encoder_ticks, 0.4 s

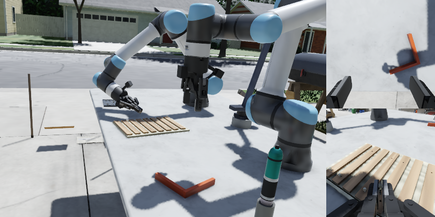R joints 1 38 91 73 45 24, 533 -109 69, -60 70 -39, 76 65 1, 5. L joints -16 -11 117 106 90 -15, 480 399 231, 0 0 -100, -1 100 0, 85. Camera 846 1185 443, -31 -91 -26, -95 31 7
2055,2485,3089,2881,2557,2322,5,1869,1928,3378,3259,3072,1874,85

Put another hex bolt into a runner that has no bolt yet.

2055,2503,3094,2903,2555,2329,0,1869,1928,3378,3259,3072,1874,85
